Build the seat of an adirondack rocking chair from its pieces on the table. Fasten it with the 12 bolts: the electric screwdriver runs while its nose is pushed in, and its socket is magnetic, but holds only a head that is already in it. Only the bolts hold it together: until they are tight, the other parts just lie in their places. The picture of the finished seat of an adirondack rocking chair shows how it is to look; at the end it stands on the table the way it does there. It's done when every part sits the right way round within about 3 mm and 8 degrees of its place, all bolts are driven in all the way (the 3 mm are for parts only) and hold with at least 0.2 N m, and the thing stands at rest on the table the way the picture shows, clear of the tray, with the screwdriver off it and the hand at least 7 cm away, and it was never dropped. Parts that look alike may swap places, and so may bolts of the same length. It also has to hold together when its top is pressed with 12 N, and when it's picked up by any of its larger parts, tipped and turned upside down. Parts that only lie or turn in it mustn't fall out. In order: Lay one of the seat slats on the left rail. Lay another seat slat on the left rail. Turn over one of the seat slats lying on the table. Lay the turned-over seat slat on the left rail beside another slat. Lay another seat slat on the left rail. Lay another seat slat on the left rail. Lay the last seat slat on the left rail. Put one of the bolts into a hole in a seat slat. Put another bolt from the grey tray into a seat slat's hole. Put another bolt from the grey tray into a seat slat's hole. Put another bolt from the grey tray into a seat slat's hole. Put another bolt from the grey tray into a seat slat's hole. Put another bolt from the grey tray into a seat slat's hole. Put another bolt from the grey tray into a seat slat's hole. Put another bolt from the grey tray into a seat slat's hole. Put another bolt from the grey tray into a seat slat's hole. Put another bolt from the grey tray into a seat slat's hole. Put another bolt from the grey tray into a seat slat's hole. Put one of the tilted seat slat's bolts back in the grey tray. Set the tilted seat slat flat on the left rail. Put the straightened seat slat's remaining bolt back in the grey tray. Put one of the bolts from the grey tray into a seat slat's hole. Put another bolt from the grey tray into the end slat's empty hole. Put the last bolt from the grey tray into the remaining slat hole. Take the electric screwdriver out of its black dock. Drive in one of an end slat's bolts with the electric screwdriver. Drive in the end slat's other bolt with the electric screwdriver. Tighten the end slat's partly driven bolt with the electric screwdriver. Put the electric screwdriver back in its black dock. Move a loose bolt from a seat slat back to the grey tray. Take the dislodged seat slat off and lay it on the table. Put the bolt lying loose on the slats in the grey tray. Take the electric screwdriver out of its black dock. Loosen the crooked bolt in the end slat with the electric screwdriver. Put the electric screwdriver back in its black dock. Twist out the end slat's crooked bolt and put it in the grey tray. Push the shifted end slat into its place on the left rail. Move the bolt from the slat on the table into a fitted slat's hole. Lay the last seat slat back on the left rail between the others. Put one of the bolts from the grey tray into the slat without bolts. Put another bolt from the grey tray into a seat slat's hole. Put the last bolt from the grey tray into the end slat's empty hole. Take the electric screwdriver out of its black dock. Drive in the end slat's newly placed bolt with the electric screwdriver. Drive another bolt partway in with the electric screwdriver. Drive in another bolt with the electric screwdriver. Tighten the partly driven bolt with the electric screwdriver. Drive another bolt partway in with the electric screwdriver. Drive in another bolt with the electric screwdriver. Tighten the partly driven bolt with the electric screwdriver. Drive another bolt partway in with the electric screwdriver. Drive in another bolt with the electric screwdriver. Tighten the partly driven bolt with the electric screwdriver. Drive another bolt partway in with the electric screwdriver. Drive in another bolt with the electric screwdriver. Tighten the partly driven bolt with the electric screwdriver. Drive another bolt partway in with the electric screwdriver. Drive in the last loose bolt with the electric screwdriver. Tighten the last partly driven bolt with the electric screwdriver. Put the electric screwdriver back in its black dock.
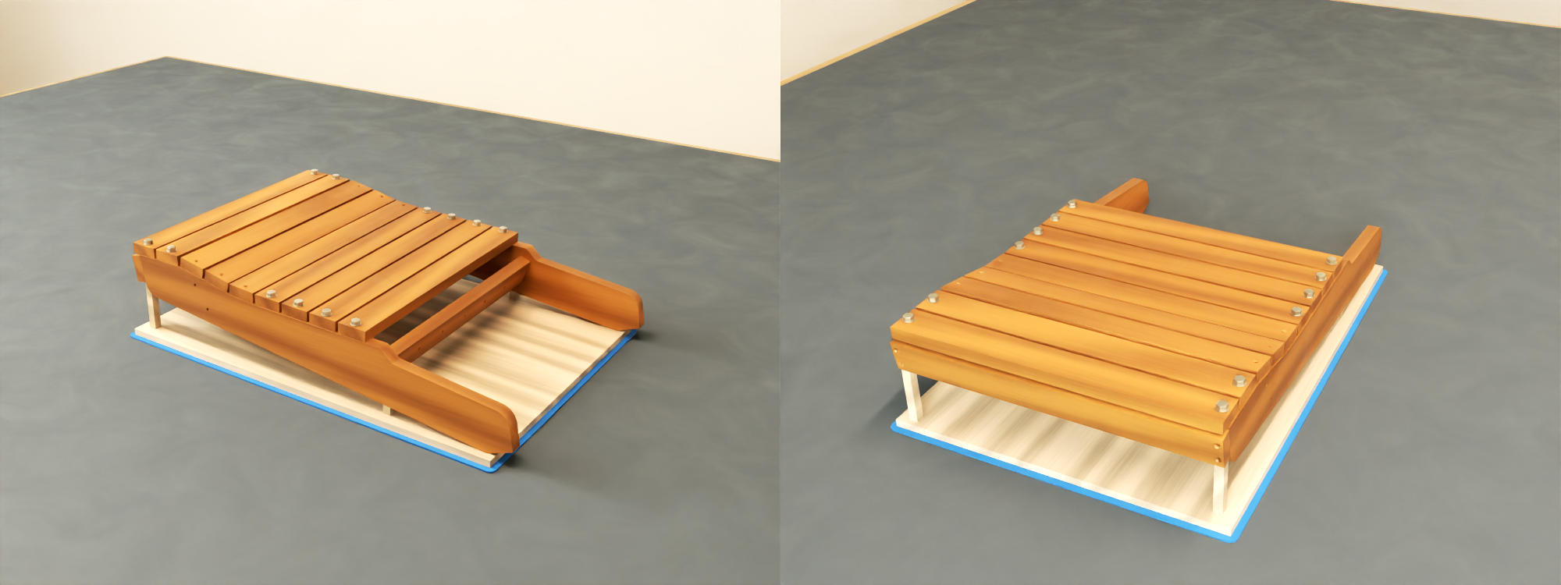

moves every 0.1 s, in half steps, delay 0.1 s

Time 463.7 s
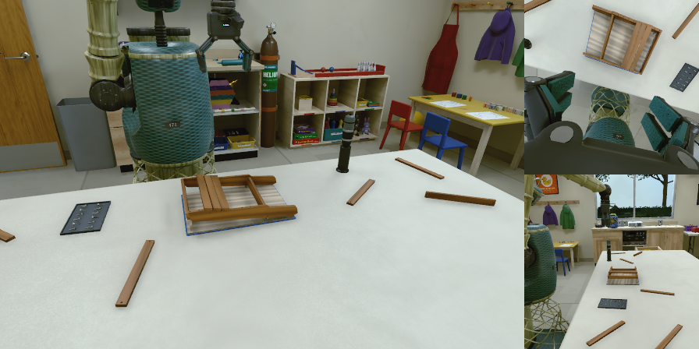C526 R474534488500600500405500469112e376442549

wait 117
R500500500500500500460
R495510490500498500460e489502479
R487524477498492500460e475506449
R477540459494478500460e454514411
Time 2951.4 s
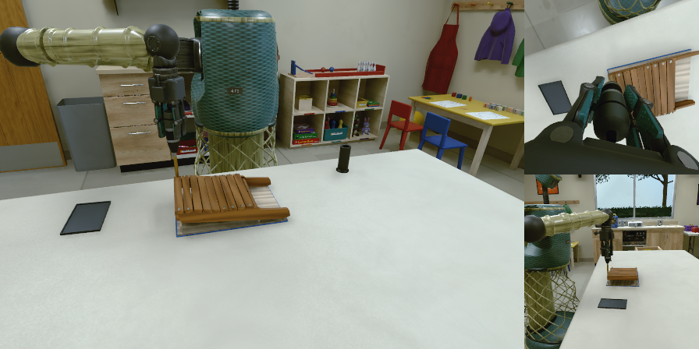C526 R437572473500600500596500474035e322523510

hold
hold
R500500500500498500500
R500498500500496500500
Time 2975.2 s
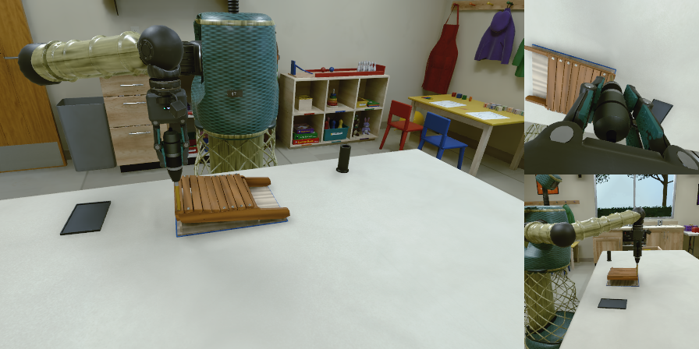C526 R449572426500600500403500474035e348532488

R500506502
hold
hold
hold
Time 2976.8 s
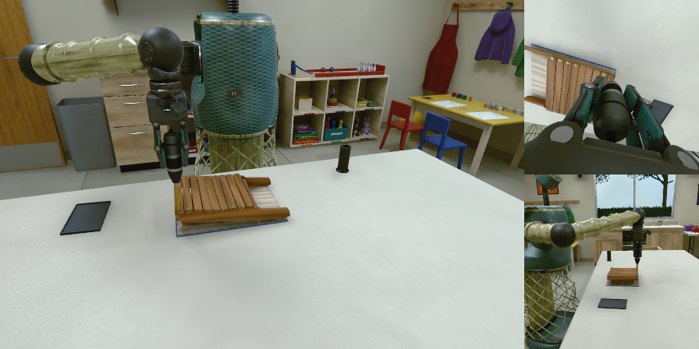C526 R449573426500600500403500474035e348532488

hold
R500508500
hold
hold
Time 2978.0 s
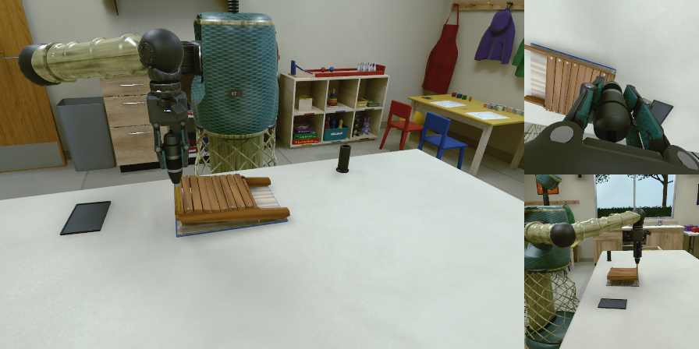C526 R449573426500600500404500474035e348532488

hold
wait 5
R502500500
R502488500
R500482500
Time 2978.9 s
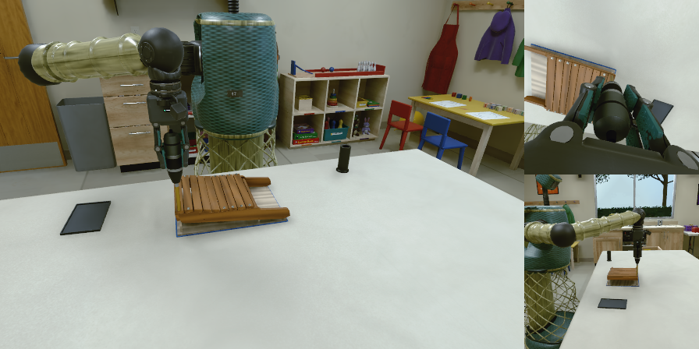C526 R449573426500600500403500474035e348532488

hold
hold
R502496502
hold
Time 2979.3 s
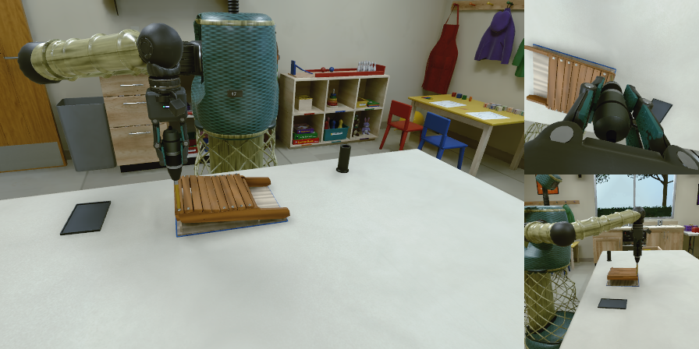C526 R449571426500600500403500474035e348531488

hold
hold
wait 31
R497488510
R491476523
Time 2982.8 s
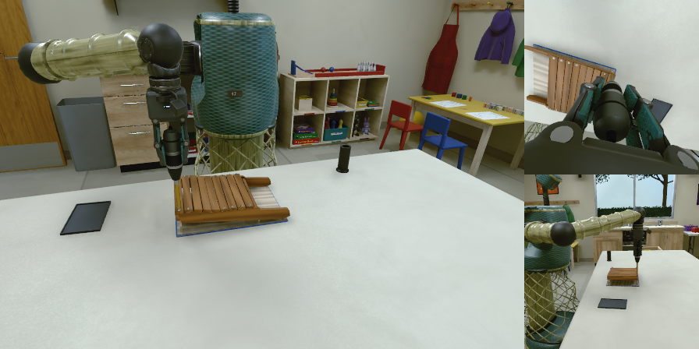C526 R449571426500600500403500474035e348531488

R483478547e471498520
R476488572
R473496586
R472492592
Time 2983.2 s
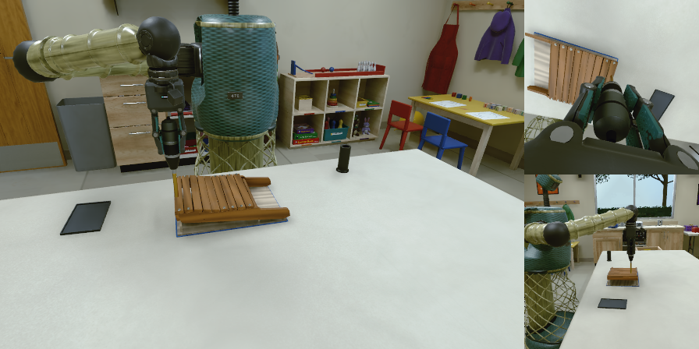C526 R445568438500600499403500474035e342530493

R470496594e446506539
R470498592
R469500588
R471502584
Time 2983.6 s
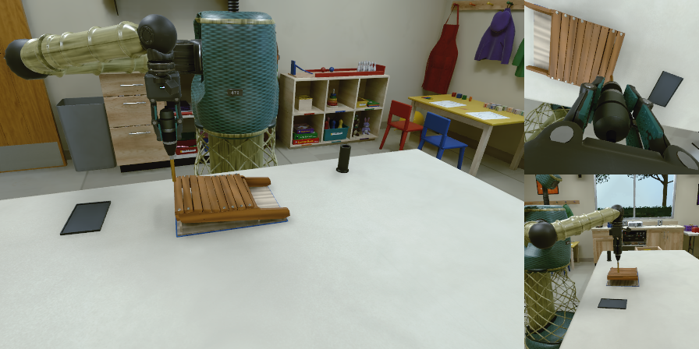C526 R438568457500600499403500474035e330530502

R478504567
R487510547e477512521
R493510522
R498504508
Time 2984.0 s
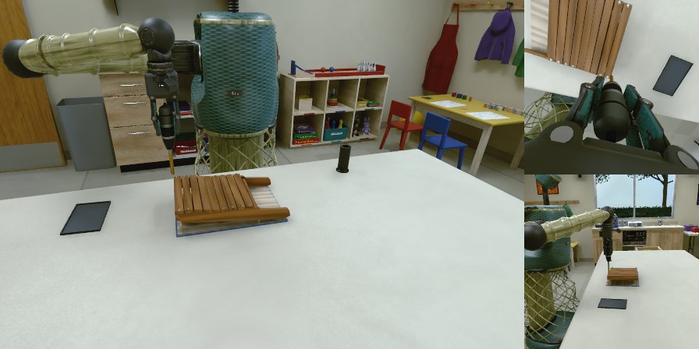C526 R434569470500600500403500474035e322531509

hold
hold
hold
hold
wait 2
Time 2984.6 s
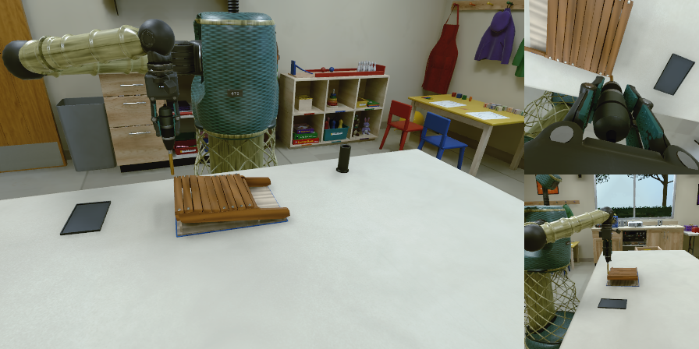C526 R434570470500600500403500474035e322532509

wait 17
R504496502
R510492505
R514492507
R514504507
R510512505
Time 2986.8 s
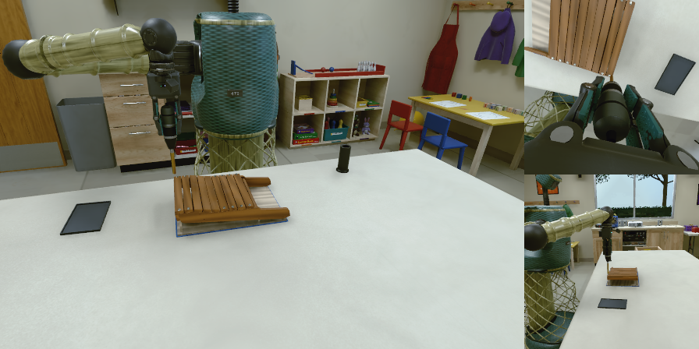C526 R436569471500600500403500474035e323531508

R504512504
hold
R500502502
R502502500
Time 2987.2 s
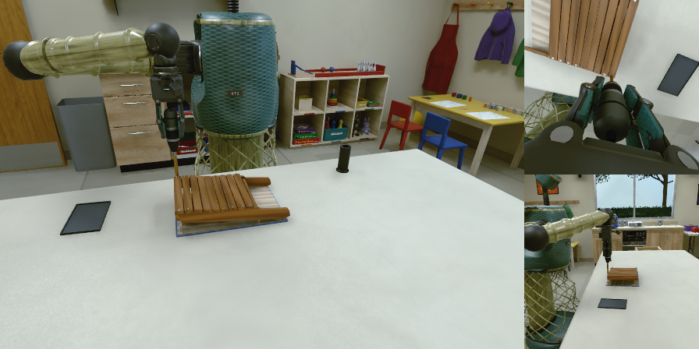C526 R437572472500600500403500474035e323532508

R502500498
R504500496
R504500500
hold
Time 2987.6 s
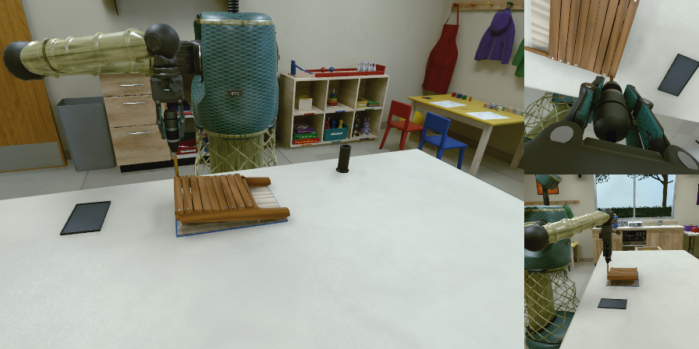C526 R437572472500600501403500474035e324532507

R502500504
R498500504
hold
R496500502
